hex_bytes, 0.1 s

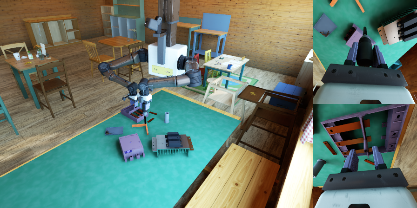R -200 902 1456, 0 100 1, -76 0 65, 40. L -80 719 1128, 0 100 0, 79 0 -62, 37. Base. Camera 1024, 0 53 85, 100 0 0

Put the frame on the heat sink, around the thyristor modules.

8088088AE800800800930800800800800800800FEA800800800
